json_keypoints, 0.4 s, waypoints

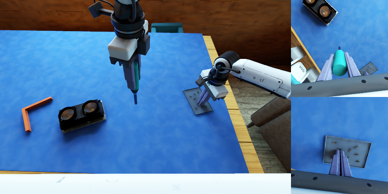R 506 -275 15, 0 0 -100, 97 26 0, 2. L 438 36 259, -1 0 -100, 94 -34 -1, 33. Base. Head 0 56. Camera 141 0 604, 56 0 -83, 0 -100 0
{"right": {"points": [505.7, -275.5, 135.4, 495.6, -278.0, 15.4, 516.6, -272.5, 15.4]}, "left": {"points": [439.2, 35.5, 379.0, 463.1, 26.7, 258.8, 412.8, 44.9, 259.3]}, "base": [0.0, 0.0, 0.000], "head": [-0.002, 0.977]}

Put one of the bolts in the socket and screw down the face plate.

{"right": {"points": [505.6, -273.8, 165.7, 496.3, -275.1, 45.7, 516.0, -269.9, 45.8]}, "left": {"points": [439.3, 31.9, 376.3, 448.7, 28.8, 256.2, 429.4, 35.6, 256.3]}, "base": [0.0, 0.1, 0.000]}
